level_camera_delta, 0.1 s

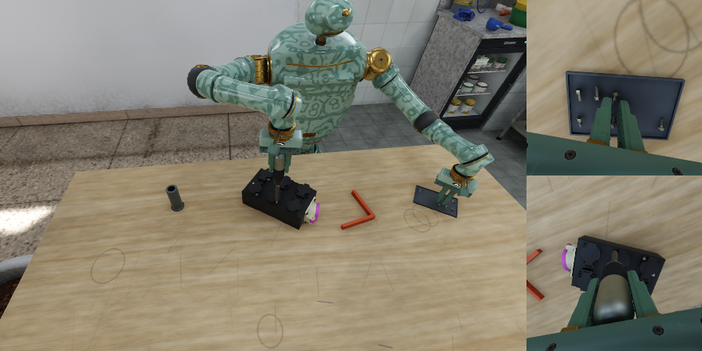R 50 551 563, 0 100 -3, -100 0 5, 34. L 663 770 620, 0 100 0, -80 0 61, 9. Base. Camera 797, 0 72 69, 100 -1 0

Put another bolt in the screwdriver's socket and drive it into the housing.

R500499500500500500490 L500500500500500500501
